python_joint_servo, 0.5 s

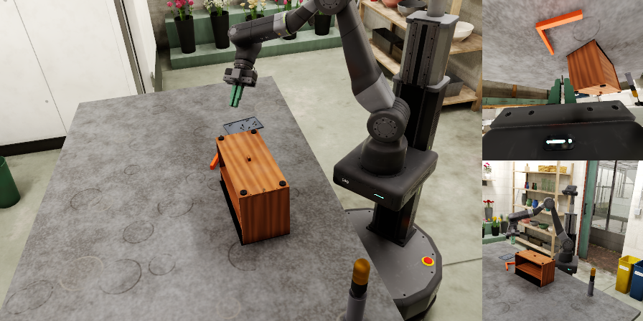R joints 73 34 73 46 80 77, 314 -456 202, 67 24 -71, -32 95 2, 6. Torso joints 355. Base. Camera 1167 478 867, -55 -60 -59, -69 72 -8
arm.servo_j([1.275, 0.600, 1.267, 0.804, 1.403, 1.351])
arm.gripper.move(0.006)
torso.move(0.355)
base.move(0.000, 0.000, 0.000)

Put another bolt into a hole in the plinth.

arm.servo_j([1.191, 0.689, 1.266, 1.201, 1.607, 1.129])
arm.gripper.move(0.000)
